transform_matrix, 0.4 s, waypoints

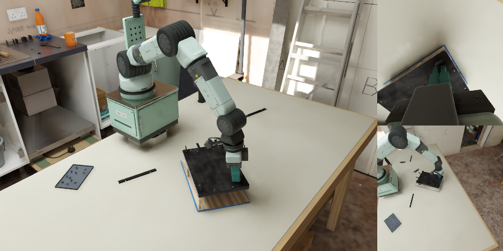R 570 -89 95, 9 6 -99, 53 -85 0, 6. Camera 1074 -875 838, -59 64 -50, 75 66 -3
matrix: 0.844 0.530 0.086 0.570 0.526 -0.848 0.059 -0.089 0.104 -0.004 -0.995 0.095; gripper: 0.006

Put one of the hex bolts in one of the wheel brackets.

matrix: 0.844 0.530 0.086 0.572 0.527 -0.848 0.059 -0.087 0.104 -0.005 -0.995 0.092; gripper: 0.000
